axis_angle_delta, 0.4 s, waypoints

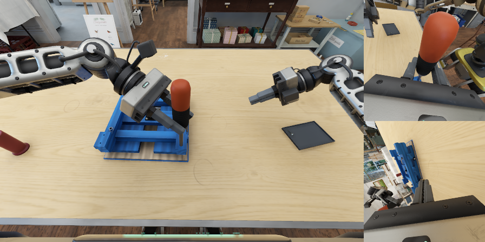R 470 -245 113, 2 82 -57, -2 -57 -82, 2. L 307 -3 203, -37 -79 -48, -91 42 0, 36. Base. Head 0 52. Camera 115 0 450, 62 0 -79, 0 -100 0

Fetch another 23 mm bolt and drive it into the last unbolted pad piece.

right position: 1.5 5.3 0.8; rotation: 0.29 -0.84 0.46 33.2; gripper: 0.0
left position: 0.0 0.0 -0.5; rotation: 0.92 -0.18 -0.35 0.2; gripper: 2.6
